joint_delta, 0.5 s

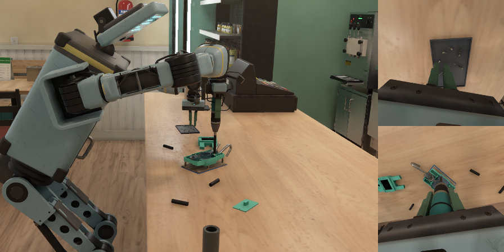R joints 136 13 -96 80 -75 90 -114, 544 -28 215, 0 1 -100, 1 -100 -1, 37. L joints 82 66 -50 84 75 -92 93, 511 512 35, -1 0 -100, -99 15 1, 12. Torso joints 356. Base. Camera 293 -1575 578, 9 96 -26, 100 -9 2

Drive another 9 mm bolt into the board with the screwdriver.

R490503496505491491501463 B500500500
